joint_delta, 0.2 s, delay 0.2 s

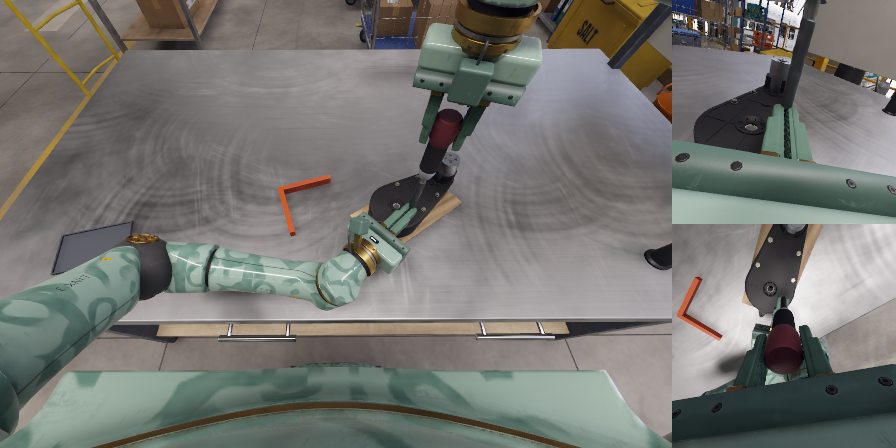R joints 111 38 -85 111 -119 121 52, 449 -148 1034, -1 -1 -100, -34 -94 1, 34. L joints 55 13 -100 99 -40 -59 -62, 443 -143 848, 70 -71 -1, -71 -70 1, 3. Torso joints 269. Base. Head 0 60. Camera 162 0 1287, 50 0 -87, 0 -100 0

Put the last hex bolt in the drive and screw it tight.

R497502503503500496503490 L500500500502501499499505 B500500500 E499499
